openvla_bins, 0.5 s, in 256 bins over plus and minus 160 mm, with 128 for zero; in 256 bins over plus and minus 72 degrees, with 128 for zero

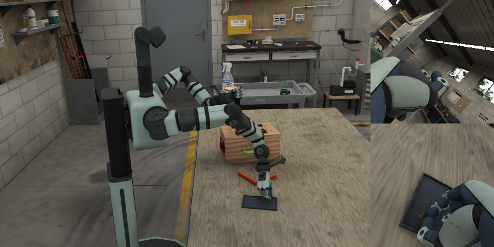R 373 323 1620, 36 88 31, -43 45 -78, 0, tips 15 33 90, 16 45 91, 6 38 53, -9 36 47. L 268 -154 1817, 10 3 -99, -94 33 -8, 0, tips 33 -53 86, 16 -30 64, 5 -28 61, -8 -26 55. Base. Camera 892, -5 -94 -34

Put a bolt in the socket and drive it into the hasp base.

127 125 127 128 128 128 0 128 128 128 128 128 128 128 128 128 128 128 128 130 117 120 128 128 128 0 128 128 128 128 128 128 128 128 128 128 128 128 128 128 128
